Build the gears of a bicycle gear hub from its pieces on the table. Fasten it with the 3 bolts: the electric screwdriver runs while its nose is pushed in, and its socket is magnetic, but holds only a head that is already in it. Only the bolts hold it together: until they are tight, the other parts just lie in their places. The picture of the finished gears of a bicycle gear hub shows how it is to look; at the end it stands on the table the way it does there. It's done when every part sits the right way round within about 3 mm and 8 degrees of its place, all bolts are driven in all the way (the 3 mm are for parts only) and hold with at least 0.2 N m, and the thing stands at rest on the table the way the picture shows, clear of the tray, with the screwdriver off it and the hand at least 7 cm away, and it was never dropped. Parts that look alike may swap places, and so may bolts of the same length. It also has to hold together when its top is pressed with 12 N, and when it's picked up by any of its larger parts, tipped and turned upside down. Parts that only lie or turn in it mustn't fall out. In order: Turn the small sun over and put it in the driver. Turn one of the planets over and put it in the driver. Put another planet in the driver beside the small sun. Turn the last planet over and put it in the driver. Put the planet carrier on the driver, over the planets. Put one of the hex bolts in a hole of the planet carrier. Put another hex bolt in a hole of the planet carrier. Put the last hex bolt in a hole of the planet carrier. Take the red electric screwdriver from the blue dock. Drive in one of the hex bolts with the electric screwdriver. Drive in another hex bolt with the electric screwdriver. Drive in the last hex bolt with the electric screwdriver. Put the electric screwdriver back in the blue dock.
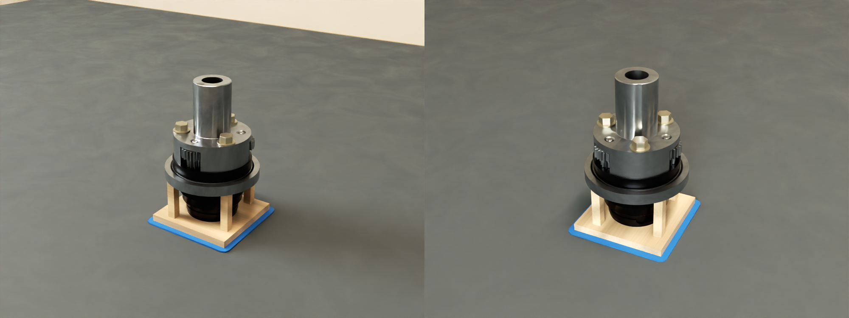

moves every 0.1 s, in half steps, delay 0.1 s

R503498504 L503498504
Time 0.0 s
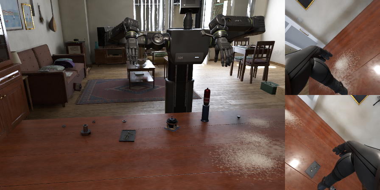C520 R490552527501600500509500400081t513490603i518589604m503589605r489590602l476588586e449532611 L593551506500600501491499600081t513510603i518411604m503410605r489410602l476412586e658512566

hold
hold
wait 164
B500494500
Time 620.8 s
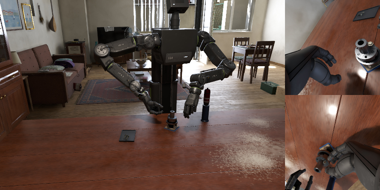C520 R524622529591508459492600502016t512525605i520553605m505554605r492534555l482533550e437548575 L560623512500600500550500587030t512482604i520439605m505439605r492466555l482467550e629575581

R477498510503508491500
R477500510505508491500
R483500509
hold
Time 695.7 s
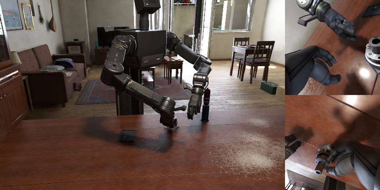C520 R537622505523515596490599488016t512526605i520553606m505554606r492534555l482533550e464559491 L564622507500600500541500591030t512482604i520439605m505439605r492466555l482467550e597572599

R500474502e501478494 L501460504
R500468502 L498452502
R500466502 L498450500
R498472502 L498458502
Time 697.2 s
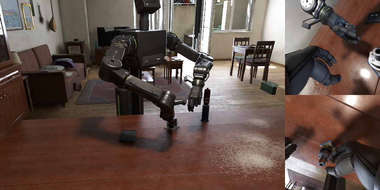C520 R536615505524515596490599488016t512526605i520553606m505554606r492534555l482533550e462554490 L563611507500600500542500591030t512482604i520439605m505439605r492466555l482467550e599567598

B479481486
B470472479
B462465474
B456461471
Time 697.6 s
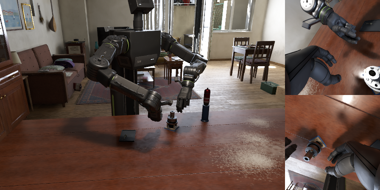C520 R518615504528515595489599488016t512526605i520553606m505554606r492534555l482533550e446554492 L545611505500600500546500589030t512482604i520439605m505439605r492466555l482467550e587567595

B454459470
B456460471
B460464473
B466469477
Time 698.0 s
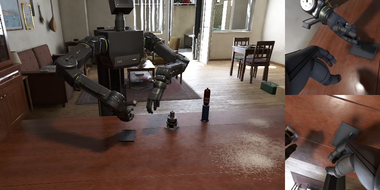C520 R481615504536514592488599489016t512526605i520553606m505554606r492534555l482533550e410554498 L508611502500600500554500584030t512482604i520439605m505439605r492466555l482467550e559567588

B474477482
B484486489
hold
hold
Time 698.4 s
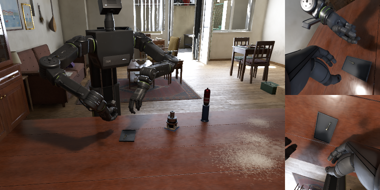C520 R463615505541515590488599490016t512526605i520553606m505554606r492534555l482533550e388554503 L490611502501600500557500582030t512482604i520439605m505439605r492466555l482467550e542568585

hold
hold
hold
hold
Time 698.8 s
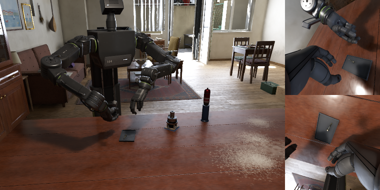C520 R464615505541515590487599490016t512526605i520553606m505554606r492534555l482533550e388554503 L491612502500600500557500582030t512482604i520439605m505439605r492466555l482467550e542568585

hold
hold
hold
R500498502
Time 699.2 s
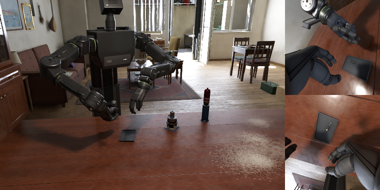C520 R464615505541515590488599490016t512526605i520553606m505554606r492534555l482533550e388554503 L491611502500600500557500582030t512482604i520439605m505439605r492466555l482467550e542567585

hold
hold
hold
hold
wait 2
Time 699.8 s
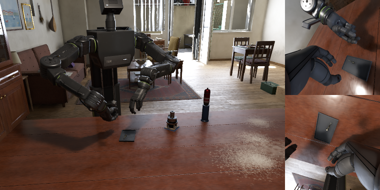C520 R464615505541515590488599490016t512526605i520553606m505554606r492534555l482533550e388554503 L491611502500600500557500582030t512482604i520439605m505439605r492466555l482467550e542567585

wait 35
R498498500 L498502502500498500500t500495500i500505500m500504500
R495498493 L498508500500496500500
R489496484498500498500e505490495 L493520497500490500500i500505500m500505500
R485494474497498496500 L487532494502482500500t500496500i500505500m500505500
R482492468492494491500 L480548491502474500500
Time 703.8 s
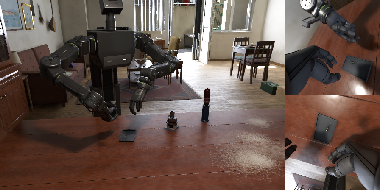C520 R463615504541515590488599489016t512526605i520553606m505554606r492534555l482533550e388554503 L490613501500600500556500583022t513478604i520444605m505443605r492466555l482467550e541568585

R480490467487492486500 L476560488502468498500i500502500m500501500
R479488473481488481500 L471566487502464498500t501488497i499506498m500505498r500500498l500500498
R478490479474484478500 L469568485502464498500t502480493i498510497m500509496
R481492485469482475500 L471566487502464500500t502482493i498509497m500509496r500500497
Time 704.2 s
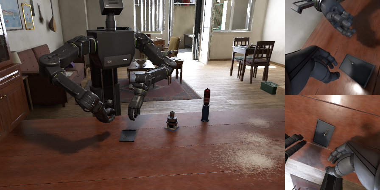C520 R460614498538517591495598483016t512526605i520553606m505554606r492534555l482533550e387552503 L487622499501600502542498591012t513473604i520448605m505447605r492466555l482467550e536573583

R484492489467482475500 L478560488502468500500t499509503i501495502m500496502r500500502l500500501
R484492489467482475500e471484507 L484548491500474498500r500500502
R484490491465480475500 L489534494500482498500t499512504
R482490491464480478500 L491522497
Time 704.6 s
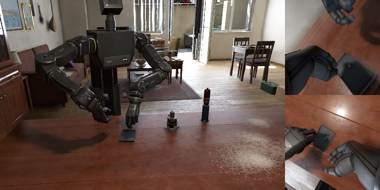C520 R457613495532528590511594467016t512526605i520553606m505554606r492534555l482533550e381551505 L483632497500600504524496597008t513469603i520449605m505449604r492466555l482467549e528578582

R482490491462480478500 L496510501498494500500
R482492491462480480500
R482492491462480482500
R483492493463480484500 L500500502500500500500
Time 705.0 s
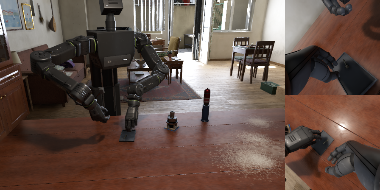C520 R454612493527543586527583451016t512526605i520553606m505554606r492534555l482533550e376548506 L482635496501600504520496598014t513474605i520447606m505447605r492466555l482467550e526580581

R485492494461480484500
R485492494461480486500
R485492492459480487500
R484492491460478489500
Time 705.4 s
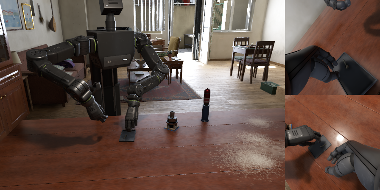C520 R451612492522559578540568438016t512526605i520553606m505554606r492534555l482533550e370546509 L482635496501600504520496598014t513474605i520447606m505447605r492466555l482467550e526580581

R485492492460478491500
R485492492460478493500
R485490494460476493500
R483490495460476493500
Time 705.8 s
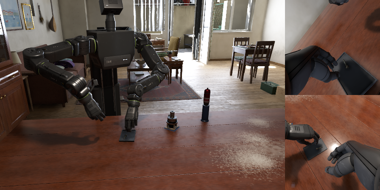C520 R448611489517574565551550430016t512526605i520553606m505554606r492534555l482533550e365545512 L482635496501600504520496598014t513474605i520447606m505447605r492466555l482467550e526580581

R483492497461474495500
R483492497463474496500
R485492496463474496500
R487492496463474496500
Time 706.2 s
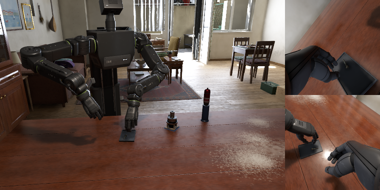C520 R445611488511586549562533429016t512526605i520553606m505554606r492534555l482533550e361543515 L482635496501600504520496598014t513474605i520447606m505447605r492466555l482467550e526580581

R485494496461472498500
R485494496461472498500
R488494498464472500500
R487494496464470500500
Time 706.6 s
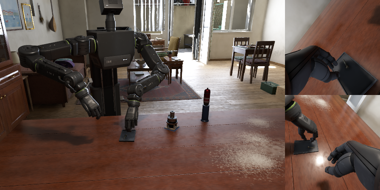C520 R442610486506595531573517434016t512526605i520553606m505554606r492534555l482533550e357542517 L482635496501600504520496598014t513474605i520447606m505447605r492466555l482467550e526580581

R487496496465470500500
R487496496468470501500
R489496498470474501500
R489496498474478502500
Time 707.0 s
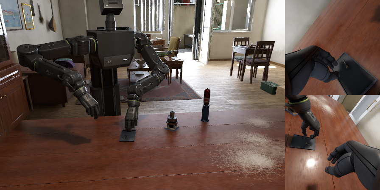C520 R440610484503599513583505445016t512526605i520553606m505554606r492534555l482533550e354542520 L482635496501600504520496598014t513474605i520447606m505447605r492466555l482467550e526580581

R492496499482484501500
R494496501488488502500
hold
hold
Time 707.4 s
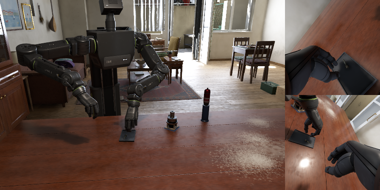C520 R438609483501600501589500455016t512526605i520553606m505554606r492534555l482533550e353541522 L482635496501600504520496598014t513474605i520447606m505447605r492466555l482467550e526580581

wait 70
Lt500499500i500502500
L496502503t500494498i499504499m500502499
L492506503500502500500t500499500i500501500m500501500
L487512504500504500500m500501500
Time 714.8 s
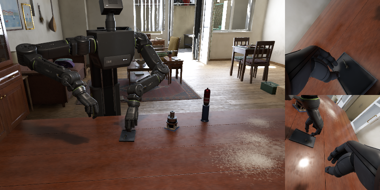C520 R438609483500600500589500455016t512526605i520553606m505554606r492534555l482533550e353541522 L482635496501600504520496598012t513473604i520449606m505448605r492466555l482467550e526580581

L481516505500508500500t500502501
L477522508500508500500
L475524508498508500500
L481524507
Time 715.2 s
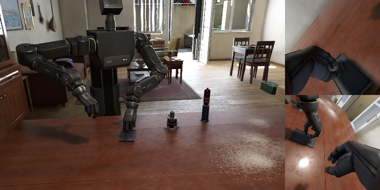C520 R438609483500600500589500455016t512526605i520553606m505554606r492534555l482533550e353541522 L479638496501600504523496597012t512473605i520449606m505448605r492466555l482467550e524581581

L489522506
L495518505500502500500
L497512505
hold
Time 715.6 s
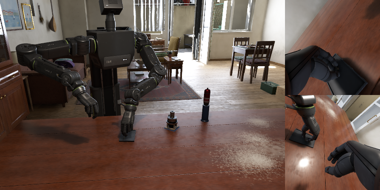C520 R438609483500600500589500455016t512526605i520553606m505554606r492534555l482533550e353541522 L477641497501600503525497597012t512473605i520449606m505448605r492466555l482467550e522583581

L500502502
hold
hold
hold
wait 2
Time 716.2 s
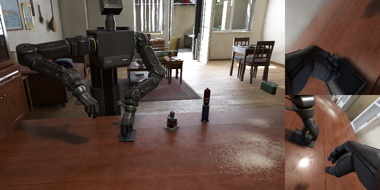C520 R438609483500600500589500455016t512526605i520553606m505554606r492534555l482533550e353541522 L476642497501600503525497597012t512473605i520449606m505448605r492466555l482467550e521583581

hold
hold
L500496502500498500500
hold
hold
hold
L500498502
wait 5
L500500502500502500500
L500500502498504500500
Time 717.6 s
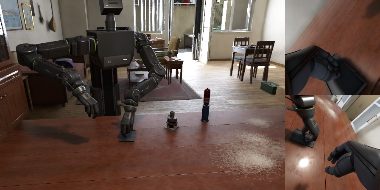C520 R438609483500600500589500455016t512526605i520553606m505554606r492534555l482533550e353541522 L476642497501600504525496597012t512473605i520449606m505448605r492466555l482467550e521583581

hold
hold
hold
hold
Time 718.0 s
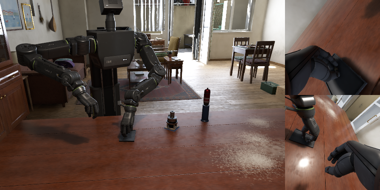C520 R438609483500600500589500455016t512526605i520553606m505554606r492534555l482533550e353541522 L476642497501600503526497596012t512473605i520449606m505448605r492466555l482467550e521583581

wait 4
L501502504
L500508502500498498500
L500510502
Le493494495
hold
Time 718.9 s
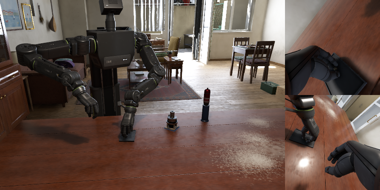C520 R438609483500600500589500455016t512526605i520553606m505554606r492534555l482533550e353541522 L476643497501600503526497597011t512473605i520449606m505449605r492466555l482467550e521583581

hold
Li500499500m500500501
hold
L501504504502500500500
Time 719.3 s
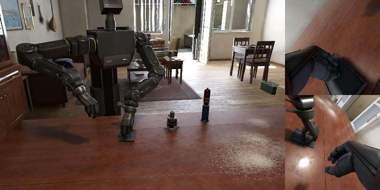C520 R438609483500600500589500455016t512526605i520553606m505554606r492534555l482533550e353541521 L476643497501600502526497597011t512473605i520450605m505449605r492466555l482467550e520582581

hold
Li500498500
hold
hold
hold
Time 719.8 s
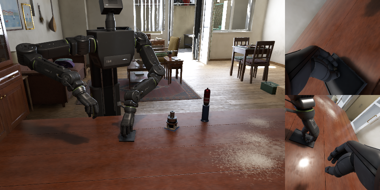C520 R438609483500600500589500455016t512526605i520553606m505554606r492534555l482533550e353541521 L476644497501600503526497597011t512473605i520449605m505449605r492466555l482467550e520582581

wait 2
L503502504t500496500i500501501m500503500
Lt500494500i500503501m500505500
Lt500494500i500504500
Lt500494500i500506500m500505500
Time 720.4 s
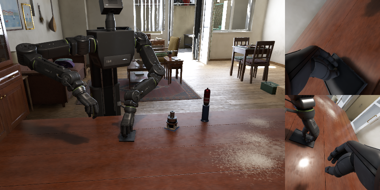C520 R438609483500600500589500455016t512526605i520553606m505554606r492534555l482533550e353541521 L476643496501600503526497597006t512470605i520450606m505452605r492466555l482467550e520582581

Lt500500499i500507500m500505500
Li500506499m500500499
Lt500493498i499502498m500502498
Lr500500498l500500499
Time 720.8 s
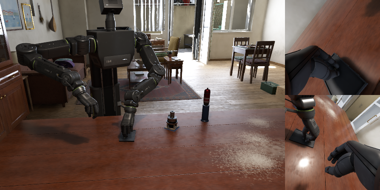C520 R438609483500600500589500455016t512526605i520553606m505554606r492534555l482533550e353541521 L477643496501600503526497597003t512470605i520455606m505455605r492466555l482467550e520582581

Li499499499l500500498
Lr500500498
Lt501494498
Li500502499
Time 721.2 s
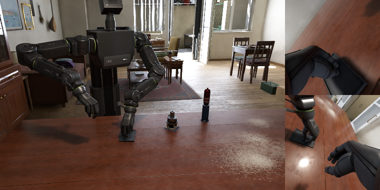C520 R438609483500600500589500455016t512526605i520553606m505554606r492534555l482533550e353541521 L477643497501600503526497597002t512468605i520453605m505454605r492466553l482467548e520582581

Lr500499499
Li500502500
hold
L501500504
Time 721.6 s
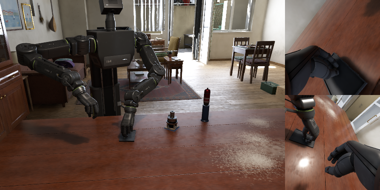C520 R438609483500600500589500455016t512526605i520553606m505554606r492534555l482533550e353541521 L477644497501600503526496597002t513468605i520453605m505454605r492465552l482467548e520582581

L501492504
L501486504
L501478504
L501478504
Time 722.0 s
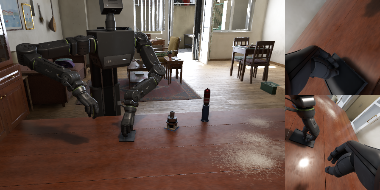C520 R438609483500600500589500455016t512526605i520553606m505554606r492534555l482533550e353541521 L477642497502600503526496597002t513468605i520453606m505454605r492465552l482467548e521582581

hold
hold
hold
hold
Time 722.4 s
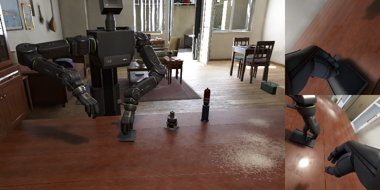C520 R438609483500600500589500455016t512526605i520553606m505554606r492534555l482533550e353541522 L477640497502600503526496597002t513468605i520453606m505454605r492465552l482467548e522581581

hold
hold
Li499503499
hold
hold
Lt501495499
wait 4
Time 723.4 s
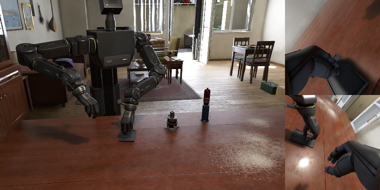C520 R438609483500600500589500455016t512526605i520553606m505554606r492534555l482533550e353541521 L477640497502600503526496597002t513468605i520453606m505454605r492465552l482467548e522581581

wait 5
Lt500495498
hold
hold
hold
hold
